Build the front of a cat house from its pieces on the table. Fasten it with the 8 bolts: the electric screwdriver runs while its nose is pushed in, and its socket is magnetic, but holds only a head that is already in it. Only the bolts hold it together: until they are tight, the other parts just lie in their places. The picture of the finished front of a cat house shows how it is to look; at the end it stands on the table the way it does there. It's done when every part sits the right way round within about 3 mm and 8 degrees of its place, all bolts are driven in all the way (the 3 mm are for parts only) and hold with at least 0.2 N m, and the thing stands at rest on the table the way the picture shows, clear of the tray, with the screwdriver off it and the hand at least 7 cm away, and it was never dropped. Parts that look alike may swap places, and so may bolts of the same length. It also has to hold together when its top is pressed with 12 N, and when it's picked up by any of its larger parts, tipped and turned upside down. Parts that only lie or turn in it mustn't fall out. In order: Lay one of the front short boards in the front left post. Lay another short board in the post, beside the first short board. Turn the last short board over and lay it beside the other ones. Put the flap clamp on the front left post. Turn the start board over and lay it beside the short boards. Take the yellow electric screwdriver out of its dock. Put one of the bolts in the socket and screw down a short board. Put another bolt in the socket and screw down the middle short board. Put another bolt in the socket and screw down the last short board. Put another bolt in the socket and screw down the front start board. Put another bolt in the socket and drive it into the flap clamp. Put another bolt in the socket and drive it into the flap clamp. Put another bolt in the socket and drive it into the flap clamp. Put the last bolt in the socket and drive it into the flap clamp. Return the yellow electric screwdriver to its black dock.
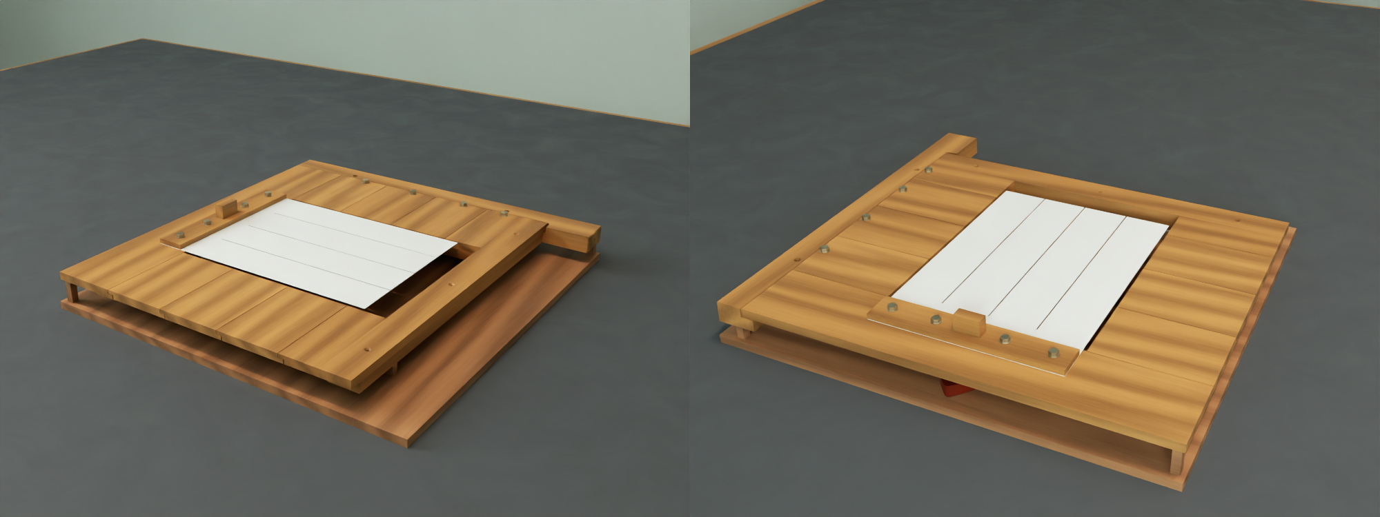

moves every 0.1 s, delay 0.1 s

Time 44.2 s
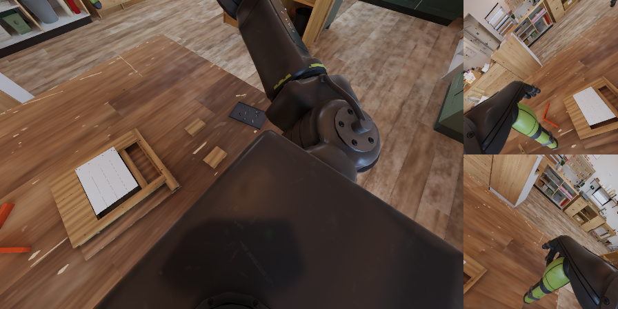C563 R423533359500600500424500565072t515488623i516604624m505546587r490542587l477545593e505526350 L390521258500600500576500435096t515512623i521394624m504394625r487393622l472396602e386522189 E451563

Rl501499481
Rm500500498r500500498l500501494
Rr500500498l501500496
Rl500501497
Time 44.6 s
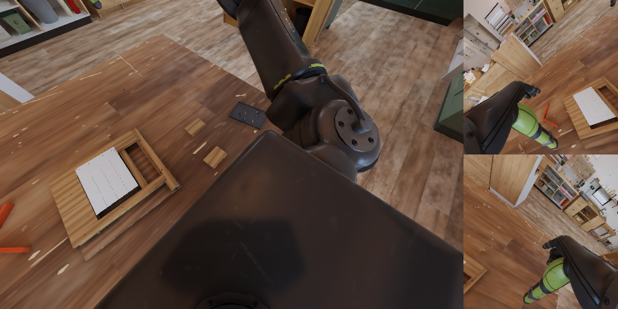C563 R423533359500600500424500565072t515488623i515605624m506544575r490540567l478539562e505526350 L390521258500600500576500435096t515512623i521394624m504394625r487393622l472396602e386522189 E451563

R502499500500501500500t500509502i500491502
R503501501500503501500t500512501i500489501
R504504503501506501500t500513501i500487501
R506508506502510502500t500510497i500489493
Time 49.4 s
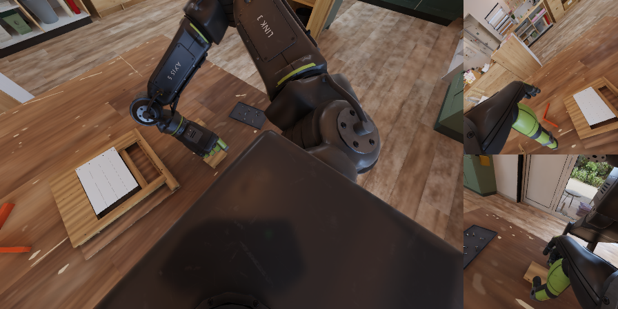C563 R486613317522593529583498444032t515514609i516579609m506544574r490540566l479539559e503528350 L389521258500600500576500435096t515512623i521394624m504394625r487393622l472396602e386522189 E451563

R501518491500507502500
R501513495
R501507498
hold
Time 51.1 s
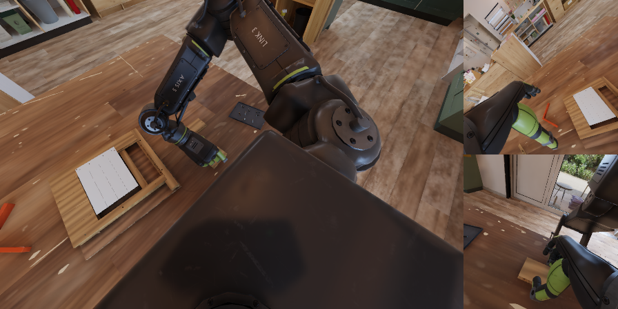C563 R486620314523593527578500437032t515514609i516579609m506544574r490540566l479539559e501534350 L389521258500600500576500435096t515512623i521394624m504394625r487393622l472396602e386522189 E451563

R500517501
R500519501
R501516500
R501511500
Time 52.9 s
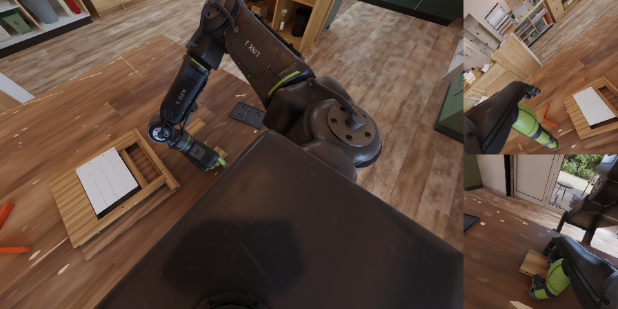C563 R486631314523593527578500437028t517518607i516577608m506544570r490540563l479539556e498541350 L389521258500600500576500435096t515512623i521394624m504394625r487393622l472396602e386522189 E451563

Re513522507
R502499500r499501499
R502496500t500505499m500500499r499501498l500500499
R501487500i500495499m500500498l500500498
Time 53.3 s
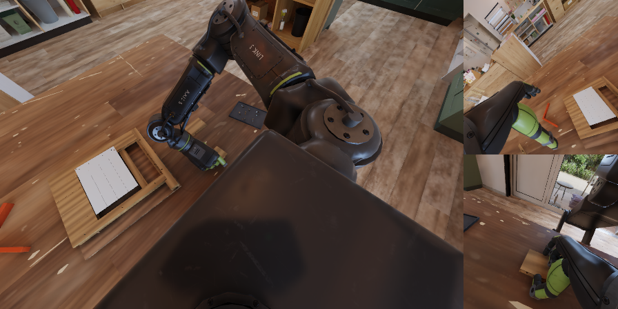C563 R486630314523594527578499437028t516518607i516577608m506544567r490541560l478540555e502546352 L389521258500600500576500435096t515512623i521394624m504394625r487393622l472396602e386522189 E451563

R501476500t501506499i501495499m500501498r500501498l500501498
R501467500t500506499m500501497r500501498l500501498
R501461500i501494498r500501498
R501466500m500500498r500501498
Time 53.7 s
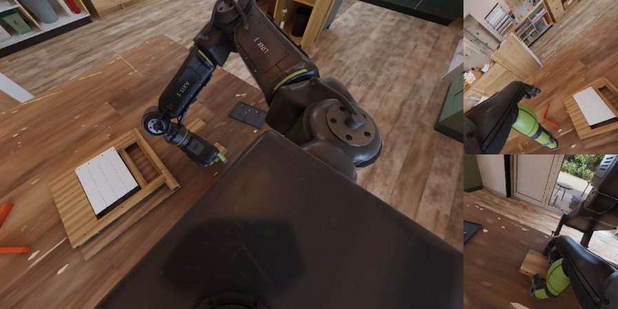C563 R486621314522594527578500437028t517518607i516578608m506545565r490542558l478541552e504540352 L389521258500600500576500435096t515512623i521394624m504394625r487393622l472396602e386522189 E451563

R501476499l501500499
R501487499
hold
hold
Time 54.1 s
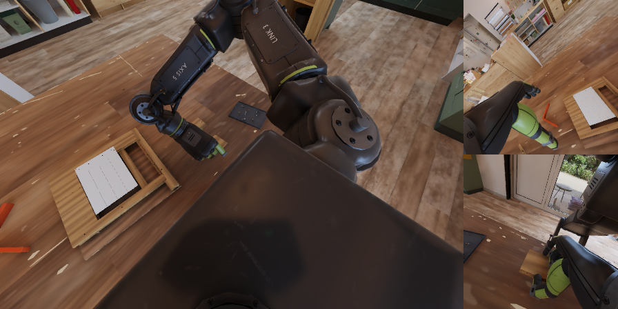C563 R486610314522594527578500437028t516518607i516577608m506545563r490543556l478542551e507534353 L389521258500600500576500435096t515512623i521394624m504394625r487393622l472396602e386522189 E451563

Rt501506498
hold
hold
hold
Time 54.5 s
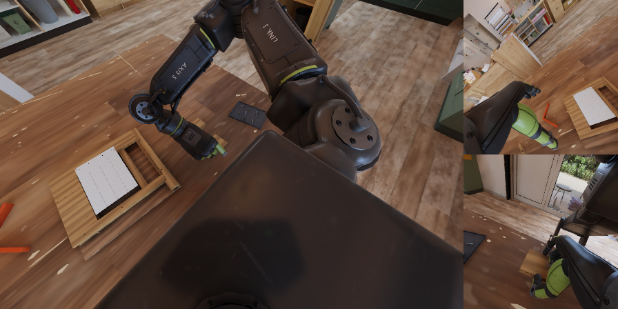C563 R486610314523593527578500437028t517518607i516578608m506545563r490543556l479542551e507534353 L389521258500600500576500435096t515512623i521394624m504394625r487393622l472396602e386522189 E451563

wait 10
E505499
E525493
E556485
E590475
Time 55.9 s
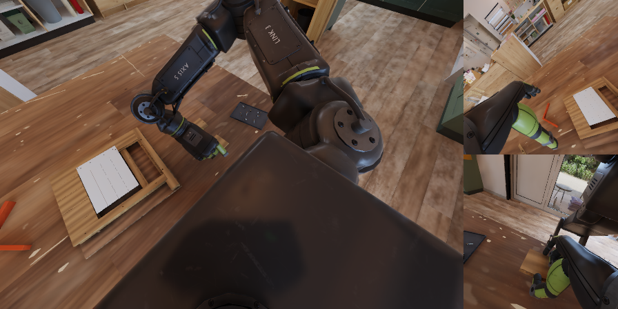C563 R488610314523593527576500435028t517519607i516578608m506545563r490543556l479542551e510535352 L390521261500600500574500433096t515512623i521394624m504394625r487393622l472396602e385522192 E453562

E616469
E627466
E621467
E599473
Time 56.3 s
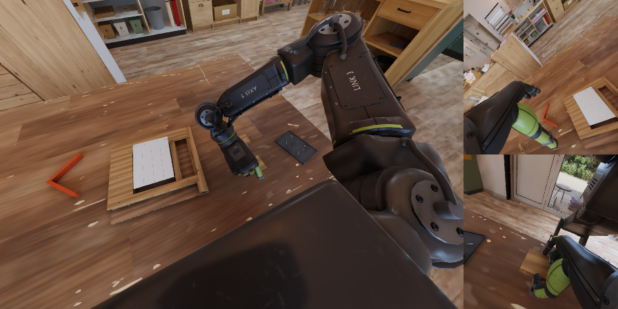C556 R523612310532593514541500409028t517519607i516578608m506545563r490543556l479542551e559537335 L412523303500600500539500408096t515512623i521394624m504394625r487393622l472396602e378524243 E478556

E564482
hold
hold
hold
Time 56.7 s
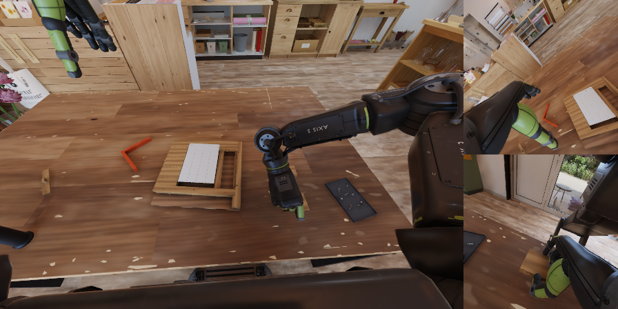C551 R548614296535593503508500400028t517519607i516578608m506545563r490543556l479542551e590538308 L441525327500600500505500400096t515512623i521394624m504394625r487393622l472396602e389526282 E497550

hold
Rt499506499
hold
hold
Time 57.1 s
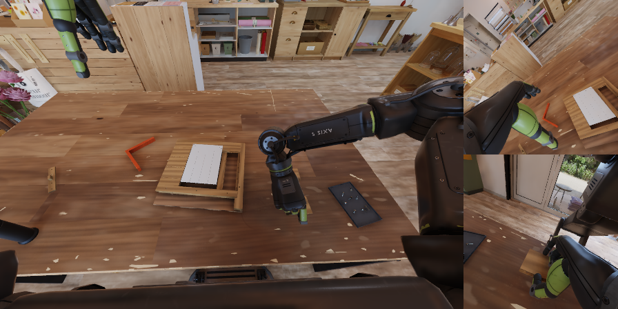C551 R549614296535593502507500400028t517519607i516578608m506545563r490543556l479542551e591538307 L442525328500600500504500400096t515512623i521394624m504394625r487393622l472396602e389526284 E498550

hold
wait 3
Rt501506499
hold
hold
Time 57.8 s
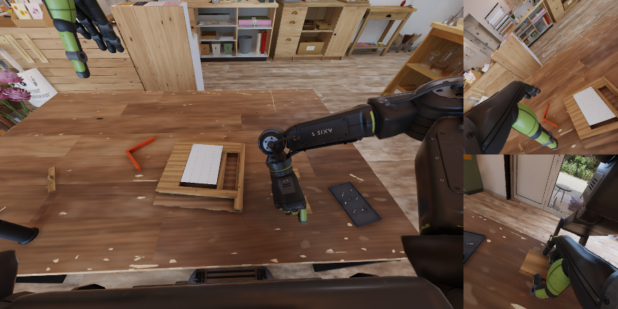C551 R549614296535593502507500400028t516518607i516578608m506545563r490543556l479542551e591538307 L442525328500600500504500400096t515512623i521394624m504394625r487393622l472396602e389526284 E498550

Rt501506498
hold
hold
hold
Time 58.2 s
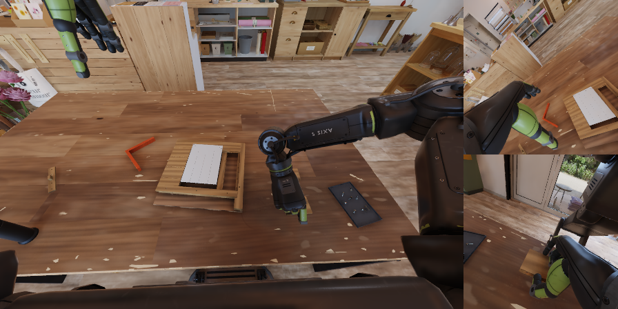C551 R549614296535593502507500400028t517518607i516578608m506545563r490543556l479542551e591538307 L442525328500600500504500400096t515512623i521394624m504394625r487393622l472396602e389526284 E498550

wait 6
R500498500501499500500
R498497501501497502500
R496496504502494504500
R494495507504491507500
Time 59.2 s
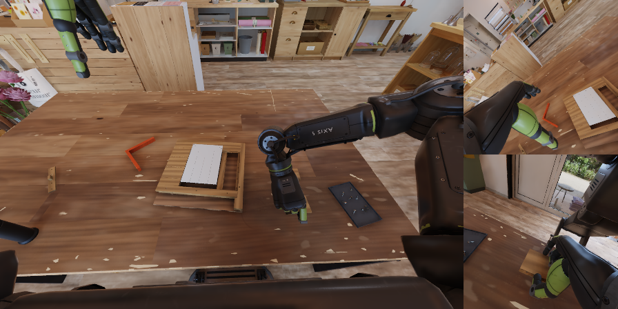C551 R548613296534594504510501401028t517518607i516578608m506545563r490543556l479542551e591538307 L442525328500600500504500400096t515512623i521394624m504394625r487393622l472396602e389526284 E498550

R492494510505488509500
R491493511506486510500
R491494512506484510500
R490495512506484509500
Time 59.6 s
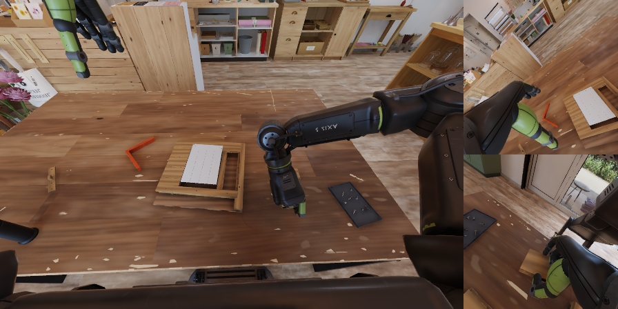C551 R544611301519597516528511404028t517518607i516578608m506545563r490543556l479542551e591536306 L442525328500600500504500400096t515512623i521394624m504394625r487393622l472396602e389526284 E498550

R490496511506484509500
R491497511506484508500
R491498511506484508500e500495499
R491498511505483507500
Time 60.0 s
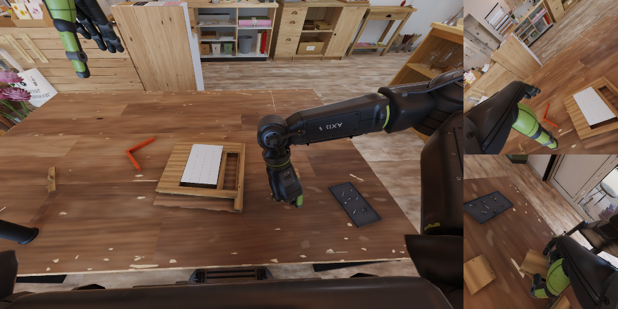C551 R539610307502596527547523415028t517518607i516578608m506545563r490543556l479542551e592535306 L442525328500600500504500400096t515512623i521394624m504394625r487393622l472396602e389526284 E498550

R491498512505483506500
R491498512506483506500
R491498511506483506500
R491498511506482505500
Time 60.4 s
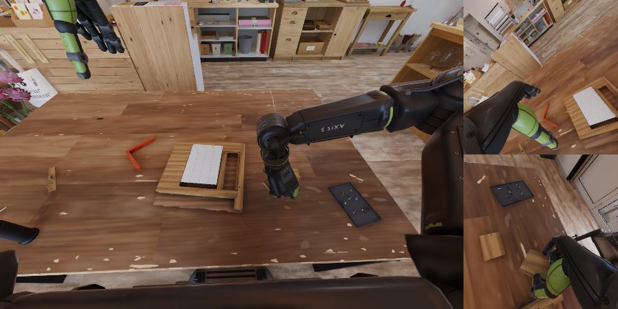C551 R534610313485593533564535432028t517518607i516578608m506545563r490543556l479542551e592534306 L442525328500600500504500400096t515512623i521394624m504394625r487393622l472396602e389526283 E498550

R491498512506482504500t499506499
R491499512506482504500
R491499512506482504500
R492499512506482503500
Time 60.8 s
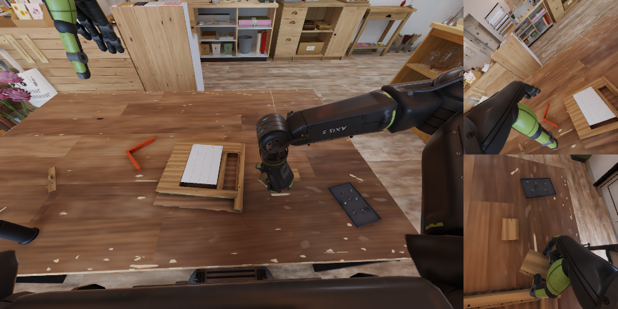C551 R529610319470589534577544454028t516518607i516578608m506545563r490543556l479542551e592534306 L442525328500600500504500400096t515512623i521394624m504394625r487393622l472396602e389526284 E498550

R492499512505482502500t501506498
R491500511505482502500e499498500
R491500511506482501500
R491499511507482501500i500494499
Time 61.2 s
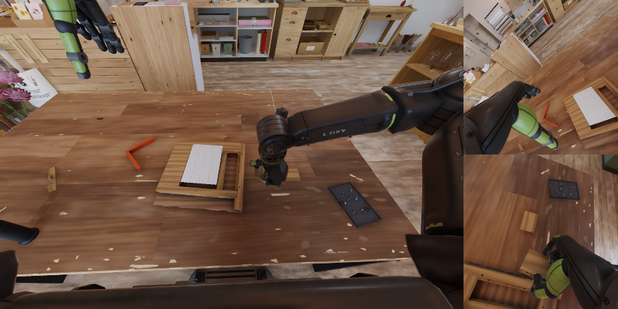C551 R525610324458585531585549480028t517519607i516578608m506545563r490543556l479542551e592534305 L442525328500600500504500400096t515512623i521394624m504394625r487393622l472396602e389526283 E498550

R491499511506482500500
R491500511506482500500
R492501512506483500500
R492501512506483499500
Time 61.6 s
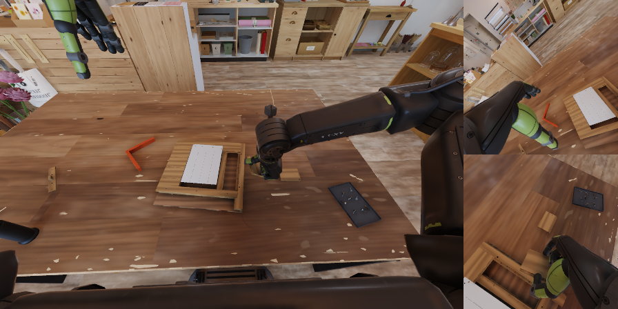C551 R520610329450582526586550508028t517519607i516578608m506545563r490543556l479542551e592534306 L442525328500600500504500400096t515512623i521394624m504394625r487393622l472396602e389526284 E498550

R491500511506482499500
R490500511507482499500
R490500511507482498500
R491500511507482497500e495497502
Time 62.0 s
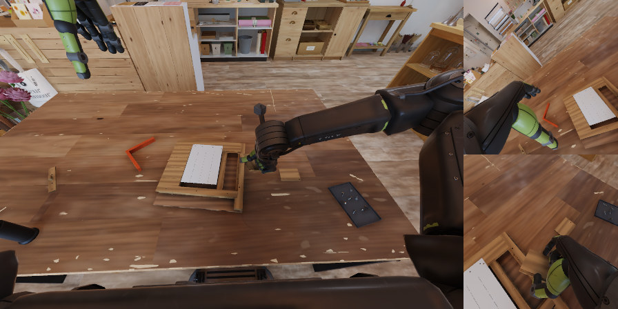C551 R516610334445581520581546535028t517519607i516578608m506545563r490543556l479542551e591535306 L442525328500600500504500400096t515512623i521394624m504394625r487393622l472396602e389526283 E498550

R491501511507483497500
R490501511507483497500
R491501511506483497500
R491500511507483497500
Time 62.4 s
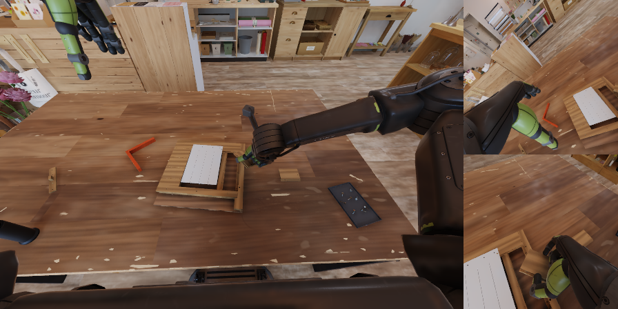C551 R511612339445583513571538560028t517519607i516578608m506545563r490543556l479542551e589535307 L442525328500600500504500400096t515512623i521394624m504394625r487393622l472396602e389526283 E498550

R491501510507483496500
R490502510507483495500
R490501511507483495500
R491501511508483496500
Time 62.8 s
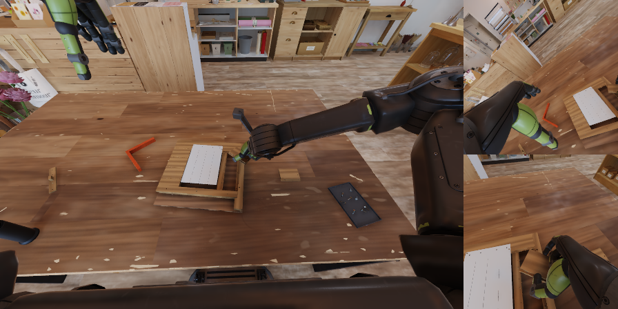C551 R507613344448585507555527579028t517519607i516578608m506545563r490543556l479542551e587535308 L442525328500600500504500400096t515512623i521394624m504394625r487393622l472396602e389526283 E498550

R491502510508483495500
R491503510508484495500e491498503
R491502510508484495500
R491503511508484494500
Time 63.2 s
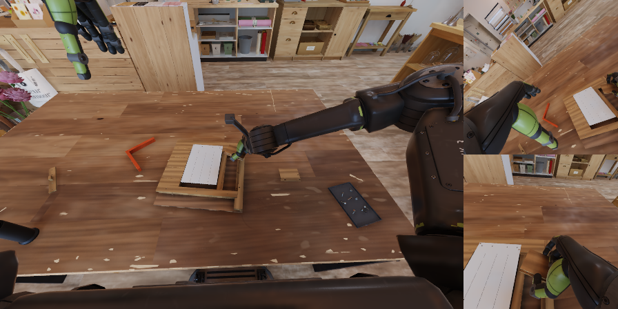C551 R503614349453588505535513593028t517519607i516578608m506545563r490543556l479542551e585535309 L442525328500600500504500400096t515512623i521394624m504394625r487393622l472396602e389526283 E498550

R491504510508485494500
R492507509507486495500i501494498
R493510506506488496500
R496514504504492497500
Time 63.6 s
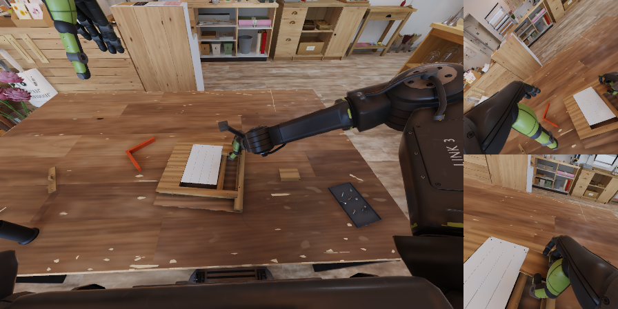C551 R499617353460591504513501599028t517519607i516578608m506545563r490543556l479542551e581535311 L442525328500600500504500400096t515512623i521394624m504394625r487393622l472396602e389526283 E498550

R498514502
R500510500501499500500
R501505499
R501502499
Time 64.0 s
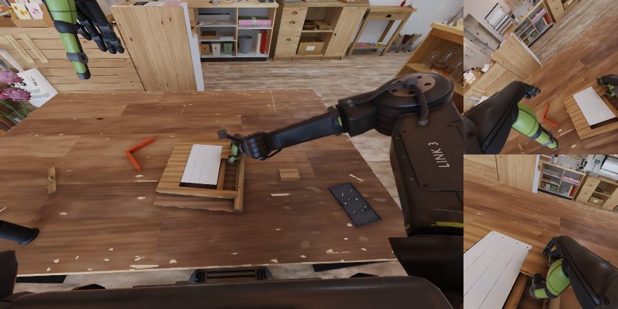C551 R498622354461592505508498600028t517519607i516578608m506545563r490543556l479542551e579539312 L442525328500600500504500400096t515512623i521394624m504394625r487393622l472396602e389526283 E498550

hold
hold
Rt499505499
hold
hold
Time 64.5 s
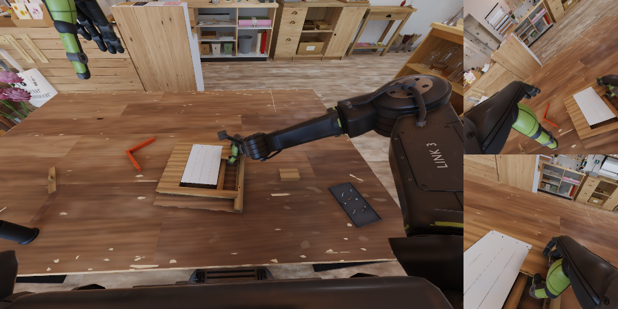C551 R498623354461592505508498600028t517519607i516578608m506545563r490543556l479542551e580540312 L442525328500600500504500400096t515512623i521394624m504394625r487393622l472396602e389526283 E498550

hold
hold
Rt501506499
hold
hold
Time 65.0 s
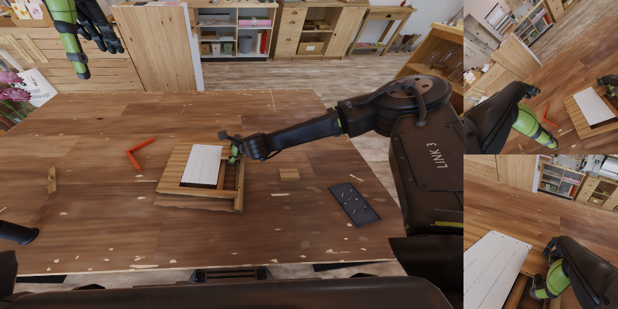C551 R498623354461592505508498600028t516518607i516578608m506545563r490543556l479542551e580540312 L442525328500600500504500400096t515512623i521394624m504394625r487393622l472396602e389526283 E498550

hold
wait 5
Rt500506498
hold
hold
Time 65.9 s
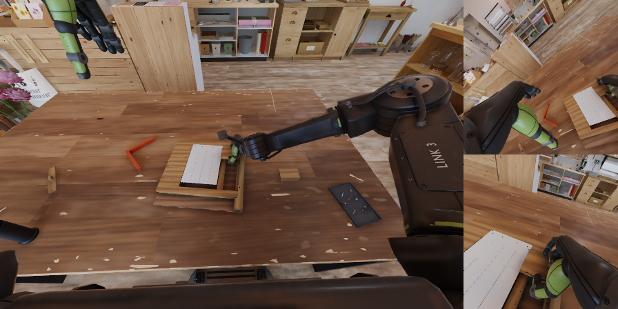C551 R498623354461592505508498600028t517519607i516578608m506545563r490543556l479542551e580540312 L442525328500600500504500400096t515512623i521394624m504394625r487393622l472396602e389526283 E498550

hold
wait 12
R501502499
R500505498500501499500
R500507498
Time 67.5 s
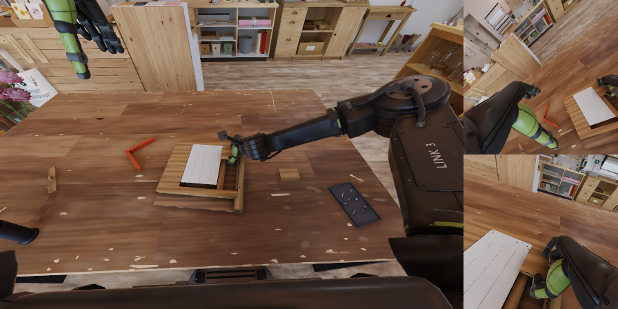C551 R498624354461592505508498600028t517519607i516578608m506545563r490543556l479542551e580541312 L442525328500600500504500400096t515512623i521394624m504394625r487393622l472396602e389526283 E498550

R501506498500501500500
R502505499500501500500
R502502499
R501501499
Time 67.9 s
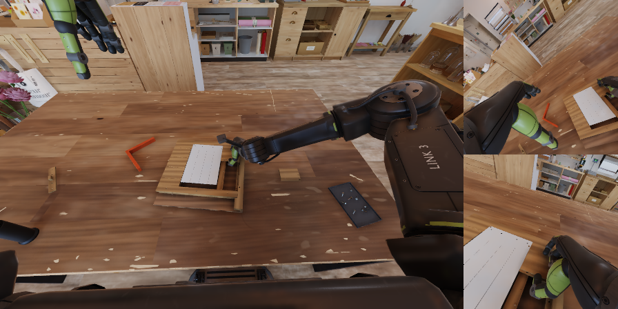C551 R498627354462592505510498599028t517519607i516578608m506545563r490543556l479542551e579543313 L442525328500600500504500400096t515512623i521394624m504394625r487393622l472396602e389526283 E498550

R502500499t500505499i501495499
Rt500502500i500498500
R501499499t500499500i500501501
Rt499498500i499502503
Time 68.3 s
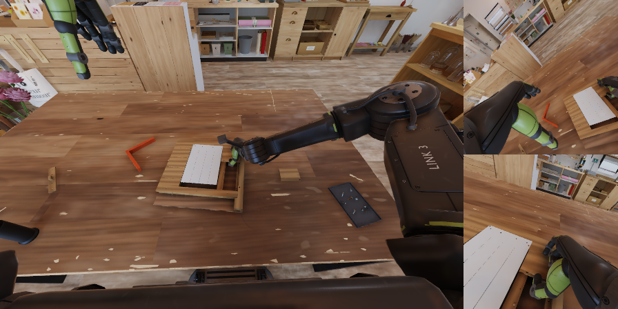C551 R499627354462592505510498599028t517519607i516578608m506545563r490543556l479542551e579543313 L442525328500600500504500400096t515512623i521394624m504394625r487393622l472396602e389526283 E498550

hold
Rt500497502i499500500m500499503r500499503l500499502
Ri500500499
R501500500499500500500t500498501l500499502
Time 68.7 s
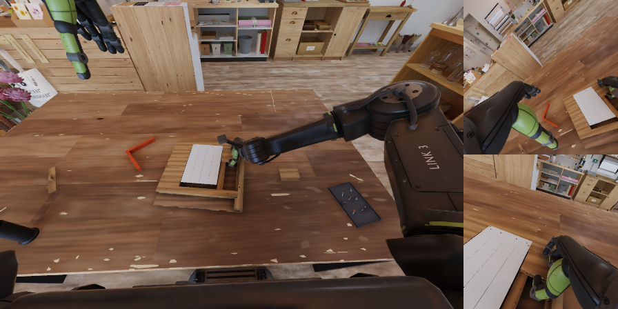C551 R499627354462592506510498599031t516516608i515579610m506544565r490542558l479541552e579543313 L442525328500600500504500400096t515512623i521394624m504394625r487393622l472396602e389526283 E498550

R501499501498500500500
R501499501498500500500
R501499502
hold
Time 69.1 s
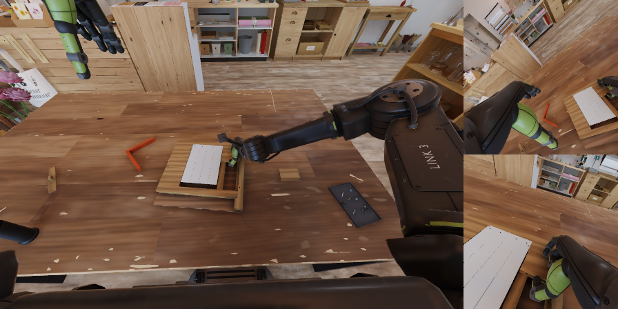C551 R499627354462593503510500600031t516515608i516578608m506544566r490542559l479540553e579543313 L442525328500600500504500400096t515512623i521394624m504394625r487393622l472396602e389526283 E498550

R501499502
Ri500501500
hold
R500499500m500500501
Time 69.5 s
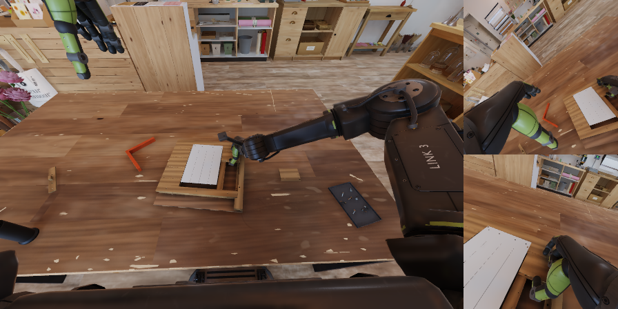C551 R499627355462593503510500600032t516515608i516579608m506544566r490542559l479540553e578542313 L442525328500600500504500400096t515512623i521394624m504394625r487393622l472396602e389526283 E498550

Ri500501501
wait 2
Re526553492
hold
R506499500m500500503r500499503l500499503
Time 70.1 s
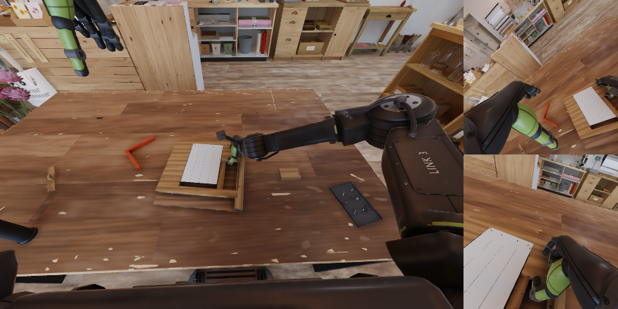C551 R498625355462592503510500600032t516515608i516579609m506544567r490542559l479540553e582547312 L442523328500600500504500400096t515512623i521394624m504394625r487393622l472396602e390524284 E498550

R502492499
R500485499m500500504r500499504l500499503
R500477500m500500504r500500503l500500503
R500478499r500500503
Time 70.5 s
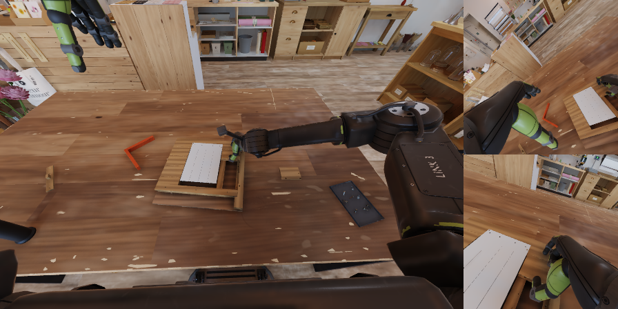C551 R499620355462593503510500600032t516515608i516580609m506544571r490540563l479539557e585551311 L442523328500600500504500400096t515512623i521394624m504394625r487393622l472396602e390525284 E498550

R501483498m500500502l500500502
R501490499m500500501
Rm500500501r500500501
hold
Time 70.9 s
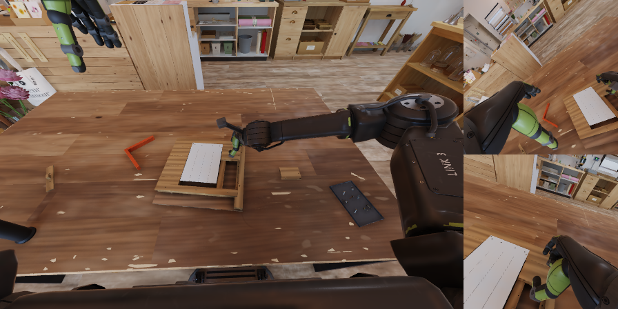C551 R499614355462593503510500600032t516515608i516580609m506543573r490541565l479539559e586547310 L442523328500600500504500400096t515512623i521394624m504394625r487393622l472396602e390525284 E498550

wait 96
R501498499
R502494498
R506489497
R514486495501499498500
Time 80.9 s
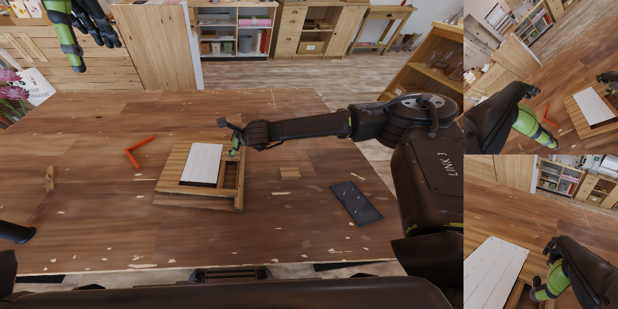C551 R499614355462593503510500600032t516515608i516580609m506544574r490541566l479539559e587547310 L442523328500600500504500400096t515512623i521394624m504394625r487393622l472396602e390525284 E498550

R524488491501498497500
R535495488500498496500
R543501485500498495500e533494480
R547505484500498496500
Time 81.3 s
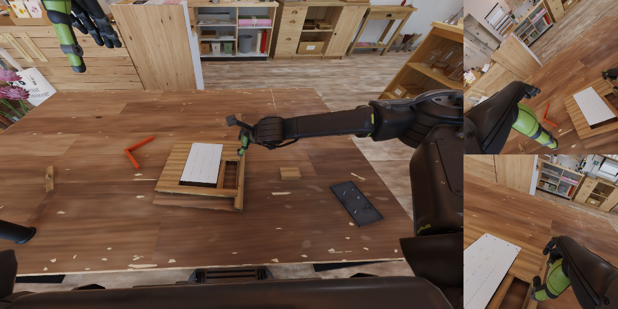C551 R509610352466594504508499600032t516515608i516580609m506544574r490541566l479539559e595543305 L442523328500600500504500400096t515512623i521394624m504394625r487393622l472396602e390525284 E498550

R547505484500498497500
R547506484499498498500
R546505485499498500500
R547505484499498501500
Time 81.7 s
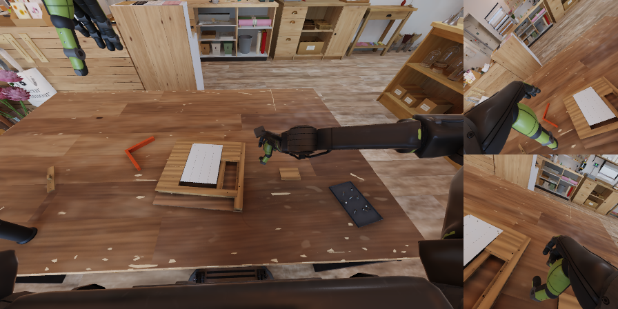C551 R529613345470595503505499600032t516515608i516580609m506544574r490541566l479539559e611544293 L442524328500600500504500400096t515512623i521394624m504394625r487393622l472396602e390525284 E498550

R547506484500498502500
R545508485500497503500
R539510488500498504500
R528512491500499503500
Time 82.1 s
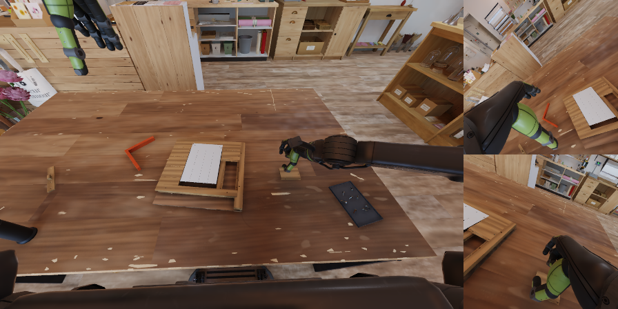C551 R549616339467595501501499600032t516515608i516580609m506544574r490541566l479539559e625547273 L442524328500600500504500400096t515512623i521394624m504394625r487393622l472396602e389525284 E498550

R518513493500499502500
R509511496
R503507499
hold
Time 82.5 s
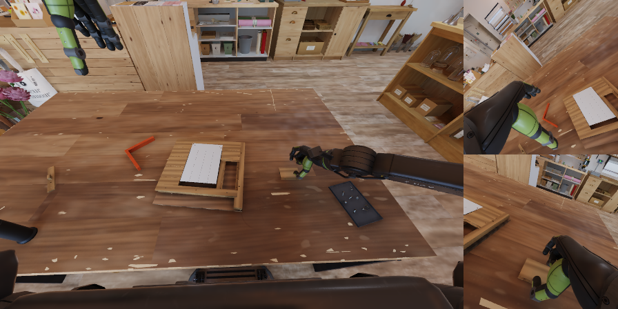C551 R557622336464593501500499600032t516515608i516580609m506544574r490541566l479539559e629550264 L442524328500600500504500400096t515512623i521394624m504394625r487393622l472396602e389525284 E498550

R499500499
R499499499
hold
hold
